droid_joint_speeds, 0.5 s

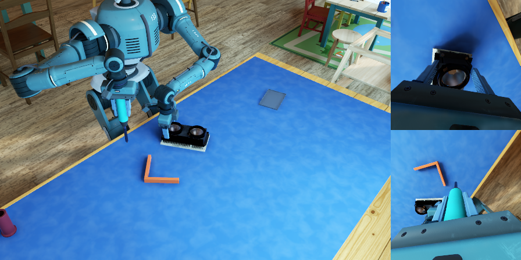R joints 96 74 -78 123 -79 103 -80, 353 -306 262, 0 1 -100, -76 -65 0, 33. L joints 70 -6 -92 80 76 -98 117, 353 -84 53, -10 19 -98, -49 85 21, 77. Torso joints 367. Base. Camera 1231 -883 1056, -51 56 -65, 73 68 2

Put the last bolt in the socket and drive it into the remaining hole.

[0.00, 0.00, 0.00, 0.00, 0.00, 0.00, 0.00, 1.00, 0.00, 0.00, 0.00, 0.01, 0.00, 0.01, 0.00, 0.20, 0.000, 0.000, 0.000, 0.000]
